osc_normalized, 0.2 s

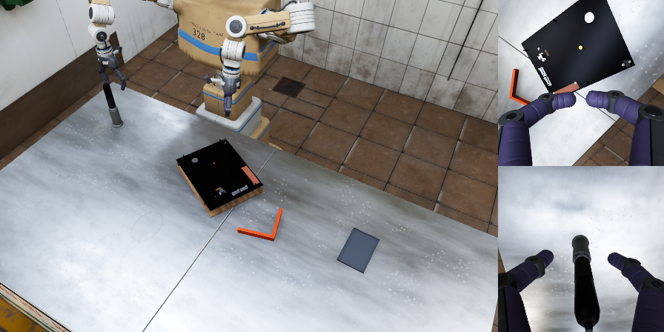R 423 -285 177, 2 4 -100, -1 100 4, 64, tips 0 -41 146, 0 40 147. L 429 270 264, 28 0 -96, -79 -57 -23, 9, tips 0 13 130, 0 -13 131. Base. Camera 1371 909 1270, -57 -33 -75, -50 87 0

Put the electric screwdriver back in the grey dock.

[-0.053, 0.001, 0.018, 0.000, 0.000, 0.000, -0.05, 0.000, 0.000, 0.000, 0.000, 0.000, 0.000, 0.000, 0.000, 0.000, 0.000, 0.000, 0.000, 0.85, 0.000, 0.000, 0.000, 0.000, 0.000, 0.000, 0.000, 0.000, 0.000]
